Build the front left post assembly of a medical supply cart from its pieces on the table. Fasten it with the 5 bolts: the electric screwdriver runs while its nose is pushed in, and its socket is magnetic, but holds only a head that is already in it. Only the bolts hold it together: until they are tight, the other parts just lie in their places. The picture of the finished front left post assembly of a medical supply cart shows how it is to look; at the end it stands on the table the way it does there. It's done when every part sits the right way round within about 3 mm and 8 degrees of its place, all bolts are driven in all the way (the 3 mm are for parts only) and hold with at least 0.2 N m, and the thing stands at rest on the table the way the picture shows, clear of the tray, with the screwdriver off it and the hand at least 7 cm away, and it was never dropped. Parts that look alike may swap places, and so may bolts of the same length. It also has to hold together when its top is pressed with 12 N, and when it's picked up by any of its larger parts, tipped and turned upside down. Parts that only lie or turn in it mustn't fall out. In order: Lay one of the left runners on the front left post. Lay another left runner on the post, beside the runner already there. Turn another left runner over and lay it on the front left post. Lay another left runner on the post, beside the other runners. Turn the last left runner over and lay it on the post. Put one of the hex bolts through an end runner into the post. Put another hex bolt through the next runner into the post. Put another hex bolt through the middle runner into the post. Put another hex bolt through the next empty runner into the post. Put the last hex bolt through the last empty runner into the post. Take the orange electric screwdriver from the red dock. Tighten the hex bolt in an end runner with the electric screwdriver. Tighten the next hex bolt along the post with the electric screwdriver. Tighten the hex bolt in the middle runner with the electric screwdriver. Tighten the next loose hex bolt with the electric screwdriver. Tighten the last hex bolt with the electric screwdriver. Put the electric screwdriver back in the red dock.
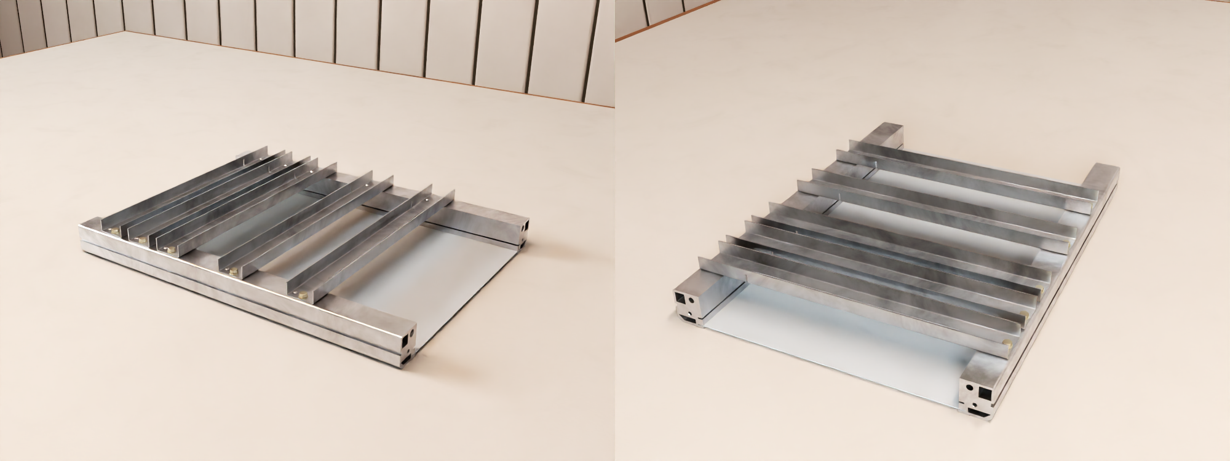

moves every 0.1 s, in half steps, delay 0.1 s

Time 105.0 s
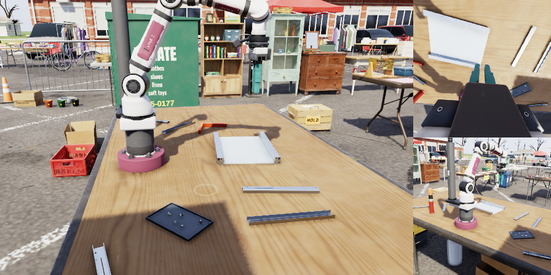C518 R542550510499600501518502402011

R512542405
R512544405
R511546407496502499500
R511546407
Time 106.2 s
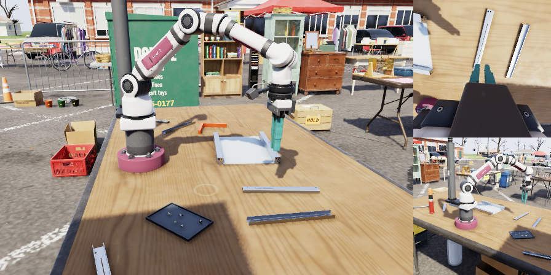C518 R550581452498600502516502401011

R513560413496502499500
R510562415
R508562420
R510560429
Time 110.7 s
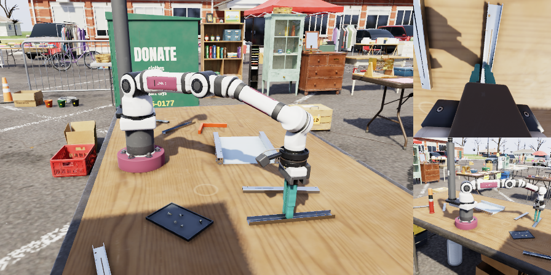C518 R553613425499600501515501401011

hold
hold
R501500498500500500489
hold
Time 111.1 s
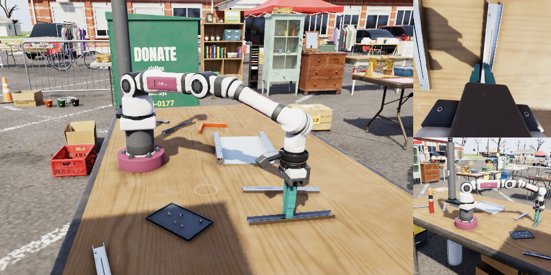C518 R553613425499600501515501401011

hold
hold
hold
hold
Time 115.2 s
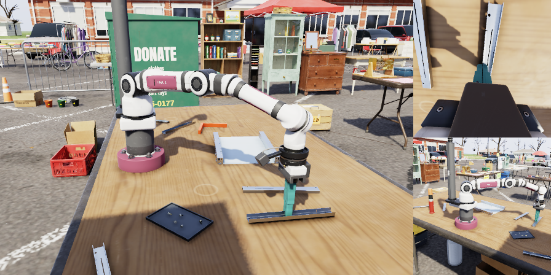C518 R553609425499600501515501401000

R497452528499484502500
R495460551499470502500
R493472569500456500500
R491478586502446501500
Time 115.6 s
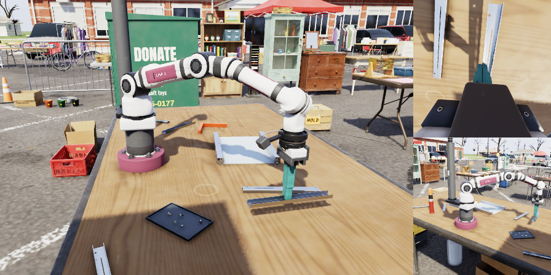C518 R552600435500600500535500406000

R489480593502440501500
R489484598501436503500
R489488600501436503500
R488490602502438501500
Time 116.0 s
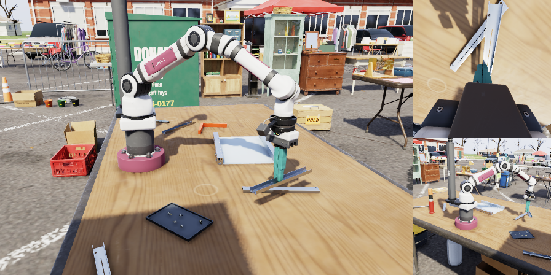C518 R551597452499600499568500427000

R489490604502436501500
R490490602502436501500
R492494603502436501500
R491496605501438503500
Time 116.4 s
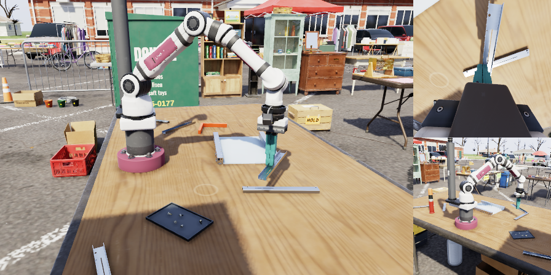C518 R548595473500600499594500465000

R489496604501438503500
R488496602502436501500
R489498600502436501500
R488500602502438501500
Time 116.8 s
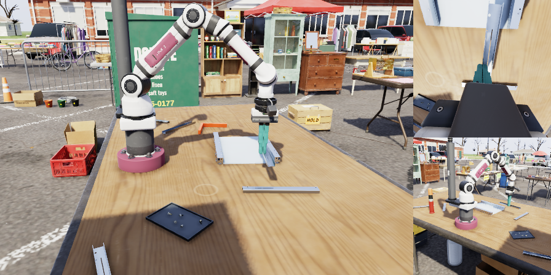C518 R546594497500600498599501516000

R488502604504438501500
R488502604504436501500
R488502602502436501500
R488504604502436501500
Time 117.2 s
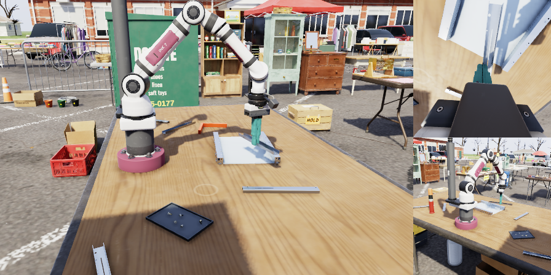C518 R543594519500600498581501558000

R489506604502436501500
R491508605502436501500
R491508605502438501500
R491510605504438501500
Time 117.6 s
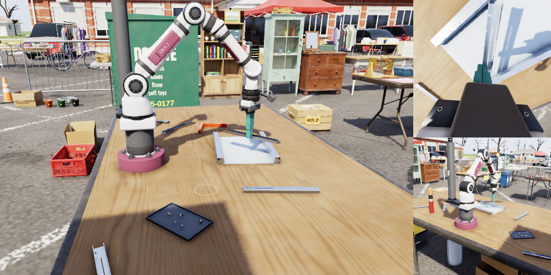C518 R540596538500600498552502585000

R492512603504438501500
R493514595502442501500
R493518582502450501500
R494524561504462499500
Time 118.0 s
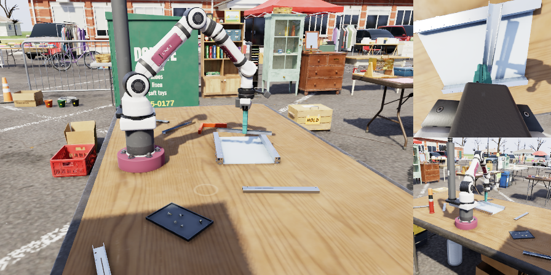C518 R538598558500600498512502599000

R497528539504476499500
R500526519502488501500
R502520507
R501512503
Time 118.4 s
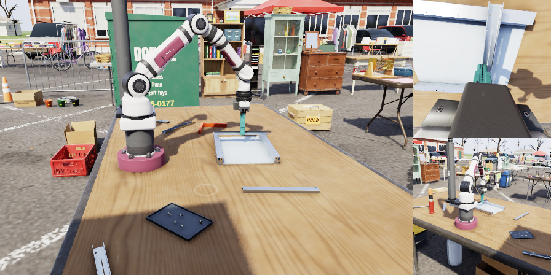C518 R537604565499600499496501600000

hold
hold
R500500500
hold
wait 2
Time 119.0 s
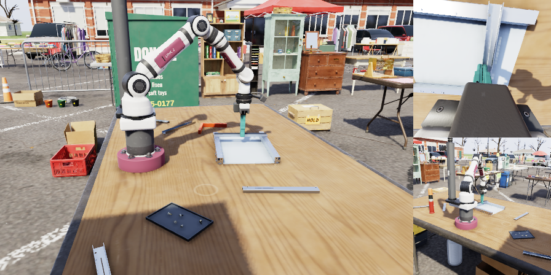C518 R537605565499600499496501600000

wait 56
R501504503
R502506505
R501506503
R500506500
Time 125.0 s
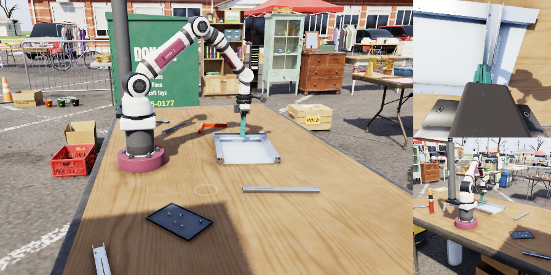C518 R538606566499600499496501600000

hold
R500504500
R500504500
R500504500
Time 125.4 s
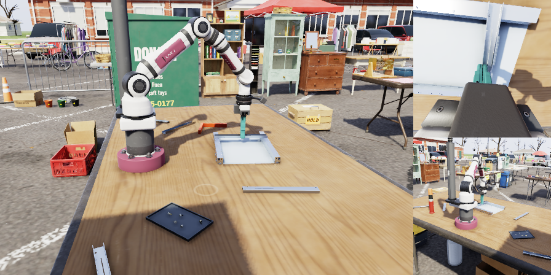C518 R538606566500600499496501600000

R500506500
hold
R500498500
hold
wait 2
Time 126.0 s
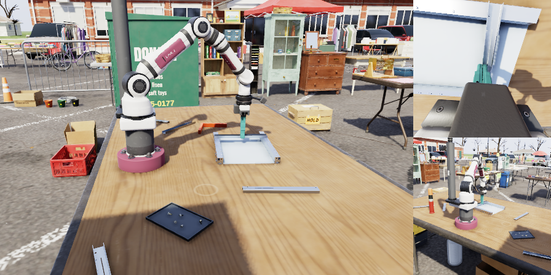C518 R538606566499600499496501600000

R500500500
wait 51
R500500500500500500514
R500500500500500500510
hold
hold
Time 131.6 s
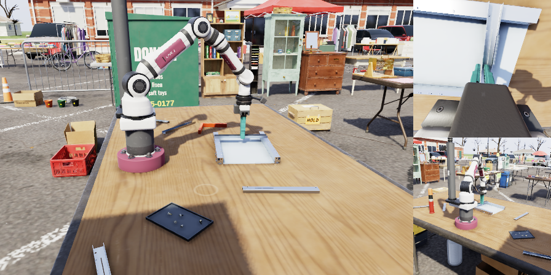C518 R538606566500600499496501600010

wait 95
R500496500
R500492500
R500482500
R499474502
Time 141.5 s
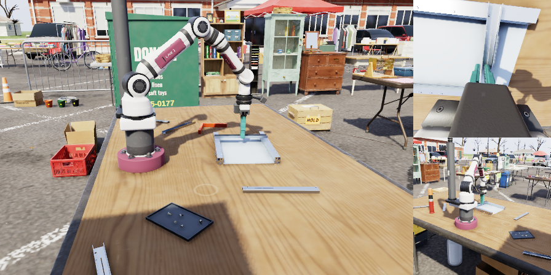C518 R538604566500600499496501600010

R491466507501508498500
R480460514501516498504
R464464526501528498500
R448472539499542497500
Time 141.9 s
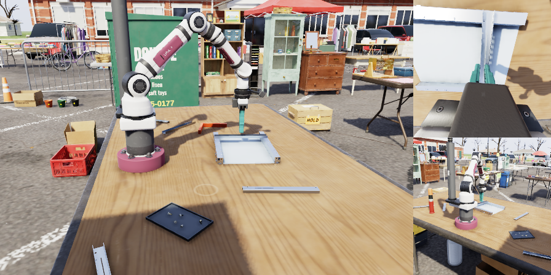C518 R535598568501600500504500600014

R437482548499552497497
R431488552499558497500
R428492556499562497500
R426492555499564497500
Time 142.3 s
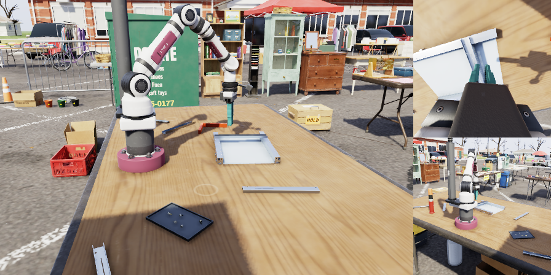C518 R520594579504600497547500588011

R424492554499562497500
R422494555496562499500
R423500558496562499500
R423504556498562499500
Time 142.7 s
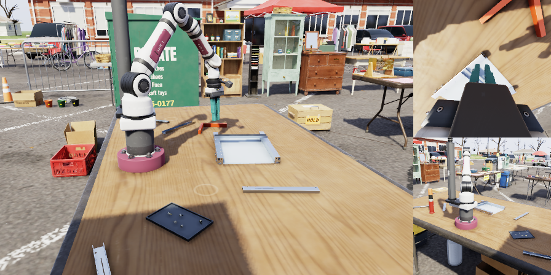C518 R506592589505600493577500563011

R425506552497562501500
R425506552497564501500
R424510554496562501500
R421512557496562501500
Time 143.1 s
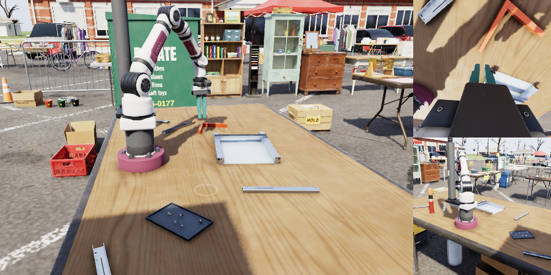C518 R490593600503599488597500523011

R423514556497562501500
R423514556497564503500
R424516554497562503500
R426518555497560503500
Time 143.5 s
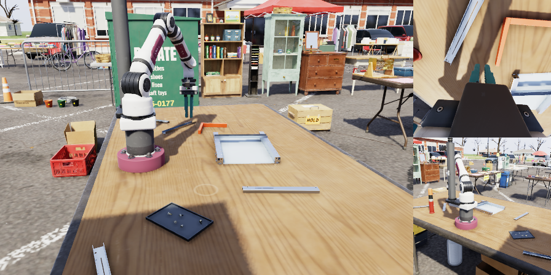C518 R474596611497599484597499478011

R435524547499554504500
R445530538499544504500
R461534527501530503500
R480536516501518503500
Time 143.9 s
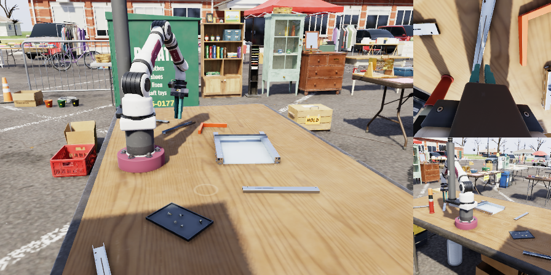C518 R461601620491598484584499445011

R491530507
R497520503
R500510500
R502504501
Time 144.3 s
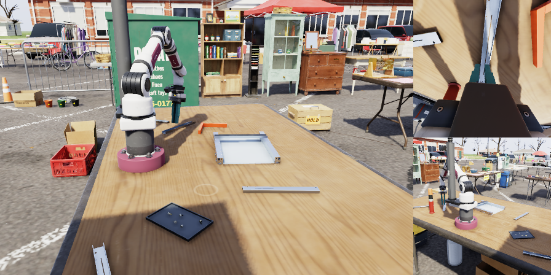C518 R459607621489598485581500441011

hold
hold
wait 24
R500502500
R499508502
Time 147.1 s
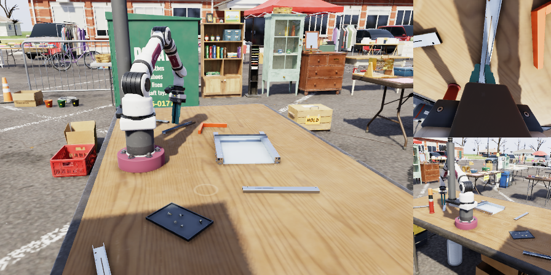C518 R459607621489598485581500441011

R497516503
R497522503
R499522502
R499518502
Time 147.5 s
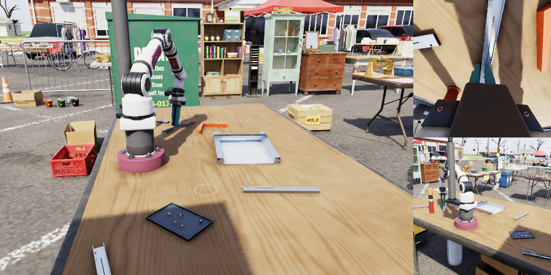C518 R459611622489598485581500441011

R499512502
hold
hold
R500500500500500500489
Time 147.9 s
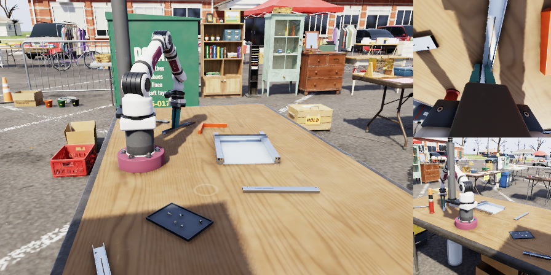C518 R459612622489598485581500441011

hold
hold
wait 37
R502498501
R502492501
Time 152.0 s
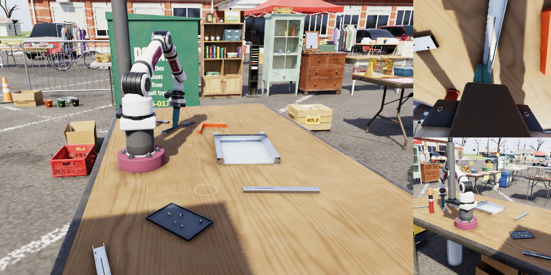C518 R459612622489598485581500441000

R500482500
R501468498
R506458496500496500500
R515454486500488500500
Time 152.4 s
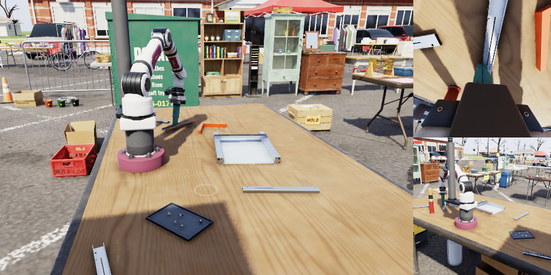C518 R459606622489598485581500442000

R528456474500478500500
R545462461500464500500
R563470448498452499500
R574476439498444499500
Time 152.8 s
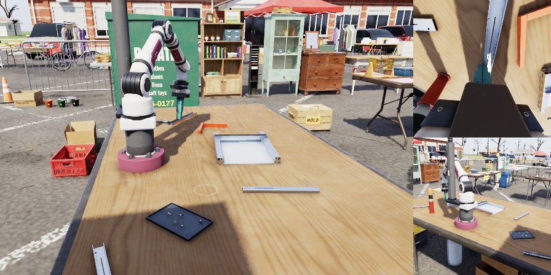C518 R468598614493598484593501463000

R579482436498440499500
R580484433498438499500
R579486430499438497500
R580490426499438497500
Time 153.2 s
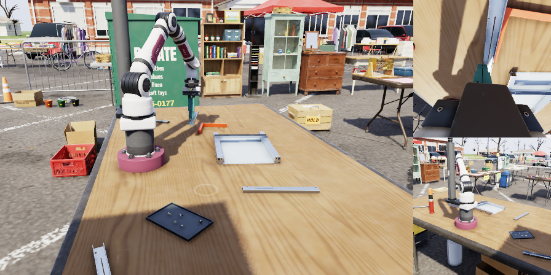C518 R485595600500598483600501506000

R580492426498438499500
R582494429498438499500
R581494431499438497500
R581496431499438497500
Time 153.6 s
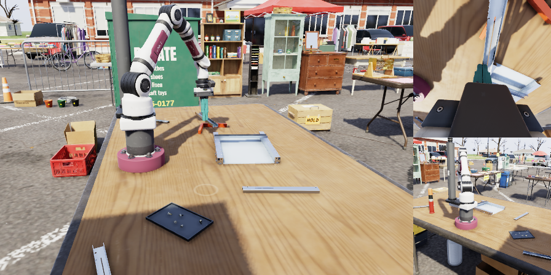C518 R502593586507599485588501548000

R579498432497438497500
R577502429497438497500
R578502427499438497500
R580504426499438497500
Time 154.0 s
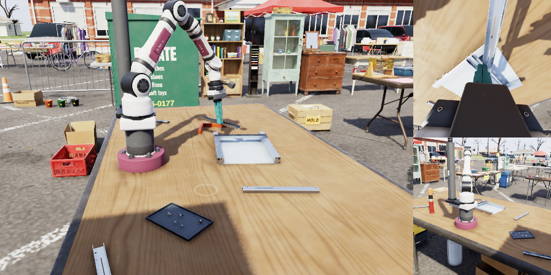C518 R518594571513599490558501581000

R582506429499438497500
R581510431499438497500
R577514436499442497500
R566520443499450497500
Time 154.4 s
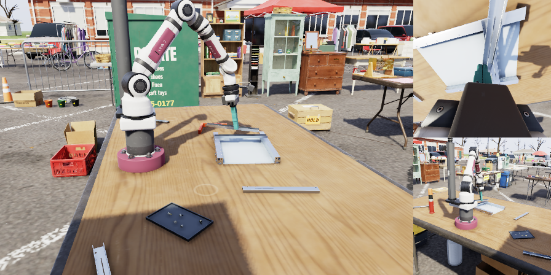C518 R535596557516599497518500598000

R554524453499460497500
R536528468499474497500
R519528481499486497500
R507522492498494499500
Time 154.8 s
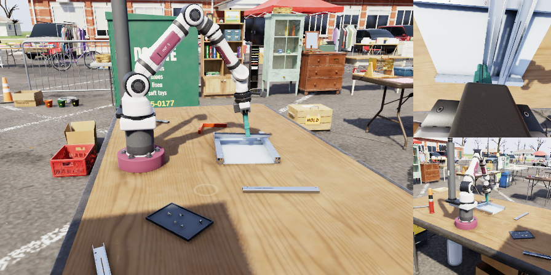C518 R542601550517599500497500600000

R503514497
hold
R500502500501500498500
hold
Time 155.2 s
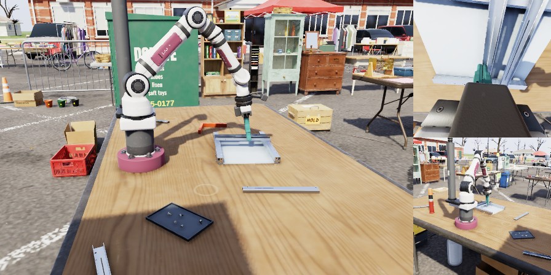C518 R543603550517599500496501600000

hold
hold
hold
hold
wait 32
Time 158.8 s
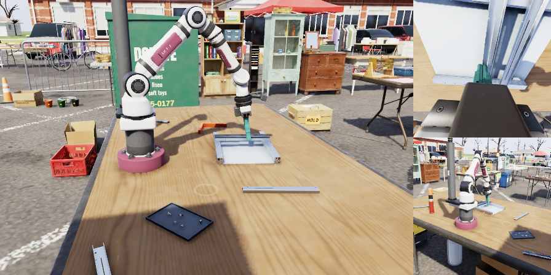C518 R543603550517598500496500600000

hold
hold
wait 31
R500504500
R500508500500498500500
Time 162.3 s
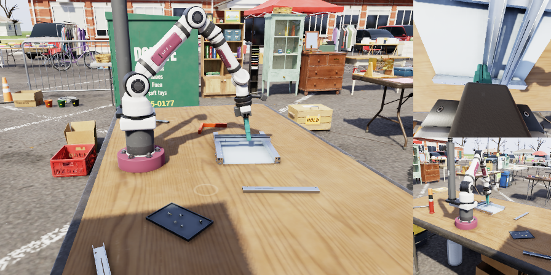C518 R543604550517598500496501600000

R500508500
R499506502
R499506502
R500506500
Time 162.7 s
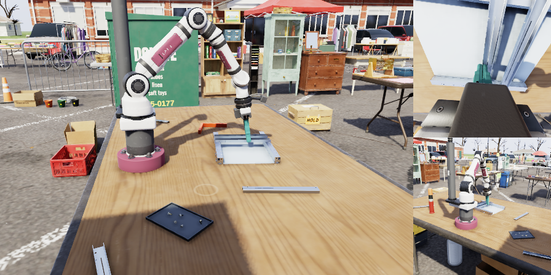C518 R543605550518598500495501600000

R500506500
R500506500
R499508502
R500500500
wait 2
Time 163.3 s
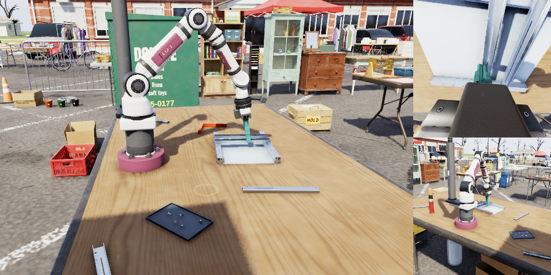C518 R543605550518598500495501600000

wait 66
R500498500
R498496499
R498498499
R500502500
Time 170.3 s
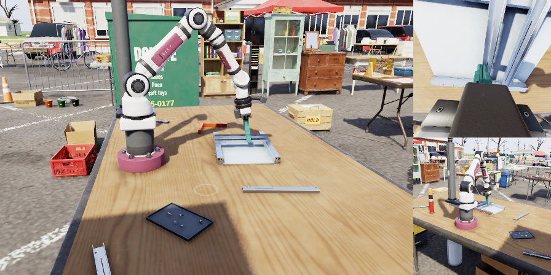C518 R542605550517598500495501600000

R500504500
R500504500
R500504500
R500506500
